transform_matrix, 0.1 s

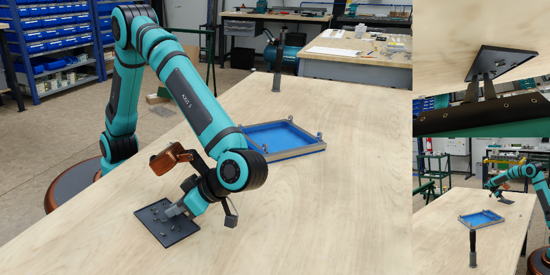R 538 -473 21, -74 3 -68, -4 -100 0, 12. Base. Camera 812 -1023 518, -29 85 -44, 94 33 0
matrix: 0.676 -0.045 -0.736 0.538 -0.031 -0.999 0.032 -0.473 -0.737 0.002 -0.676 0.021; gripper: 0.012
base: 0.000 0.000 0.000

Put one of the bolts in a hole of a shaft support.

matrix: 0.676 -0.045 -0.735 0.539 -0.032 -0.999 0.032 -0.473 -0.736 0.002 -0.677 0.020
